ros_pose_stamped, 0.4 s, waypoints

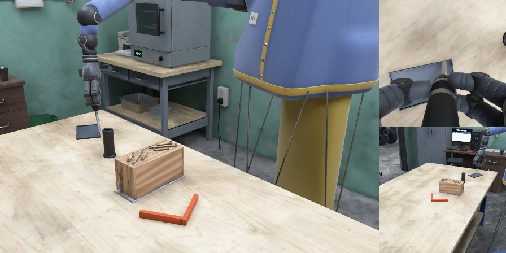R 699 -366 121, 3 27 -96, 35 90 26, 16, tips 0 -24 159, 15 15 158, -15 14 160. Base. Camera 939 1100 593, -39 -85 -37, -91 41 0
pose: {position: {x: 0.6987, y: -0.3661, z: 0.1214}, orientation: {x: -0.179, y: -0.975, z: -0.134, w: 0.011}}
gripper: {position: 0.0156}
thumb: {thumb_x: 0.0000, thumb_y: -0.0238, thumb_z: 0.1592}
index: {index_x: 0.0152, index_y: 0.0151, index_z: 0.1584}
middle: {middle_x: -0.0152, middle_y: 0.0135, middle_z: 0.1597}
base: {forward: 0.0000, left: 0.0000, turn_left: 0.000}

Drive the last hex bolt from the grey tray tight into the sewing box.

pose: {position: {x: 0.6997, y: -0.3785, z: 0.1171}, orientation: {x: -0.308, y: -0.933, z: -0.178, w: 0.060}}
gripper: {position: 0.0003}
thumb: {thumb_x: 0.0000, thumb_y: -0.0126, thumb_z: 0.1539}
index: {index_x: 0.0152, index_y: 0.0031, index_z: 0.1504}
middle: {middle_x: -0.0152, middle_y: 0.0064, middle_z: 0.1573}
